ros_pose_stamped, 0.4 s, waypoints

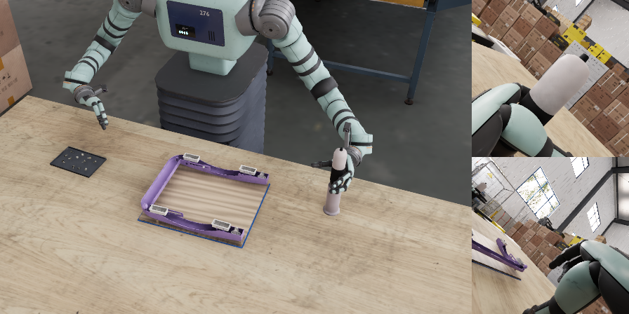R 390 -189 111, 38 60 -71, 48 53 70, 43, tips 12 1 105, 13 77 106, 6 37 62. L 409 513 147, 71 -70 0, -70 -71 0, 81, tips 13 10 103, 18 -89 104, 4 -90 105. Base. Camera 1512 696 1132, -71 -28 -64, -37 93 1
right_pose: {position: {x: 0.3904, y: -0.1887, z: 0.1114}, orientation: {x: 0.310, y: 0.870, z: 0.373, w: 0.085}}
right_gripper: {position: 0.0427}
right_thumb: {thumb_x: 0.0123, thumb_y: 0.0015, thumb_z: 0.1045}
right_index: {index_x: 0.0127, index_y: 0.0766, index_z: 0.1056}
right_middle: {middle_x: 0.0056, middle_y: 0.0368, middle_z: 0.0620}
left_pose: {position: {x: 0.4086, y: 0.5134, z: 0.1466}, orientation: {x: 0.655, y: -0.269, z: 0.653, w: 0.269}}
left_gripper: {position: 0.0806}
left_thumb: {thumb_x: 0.0131, thumb_y: 0.0104, thumb_z: 0.1032}
left_index: {index_x: 0.0178, index_y: -0.0891, index_z: 0.1042}
left_middle: {middle_x: 0.0036, middle_y: -0.0896, middle_z: 0.1053}
base: {forward: 0.0000, left: 0.0000, turn_left: 0.000}

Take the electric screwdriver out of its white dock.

right_gripper: {position: 0.0429}
right_thumb: {thumb_x: 0.0122, thumb_y: 0.0016, thumb_z: 0.1045}
right_index: {index_x: 0.0128, index_y: 0.0771, index_z: 0.1055}
right_middle: {middle_x: 0.0057, middle_y: 0.0368, middle_z: 0.0621}
left_pose: {position: {x: 0.4118, y: 0.5099, z: 0.1456}, orientation: {x: 0.655, y: -0.269, z: 0.653, w: 0.270}}
left_index: {index_x: 0.0178, index_y: -0.0891, index_z: 0.1044}
left_middle: {middle_x: 0.0035, middle_y: -0.0894, middle_z: 0.1051}
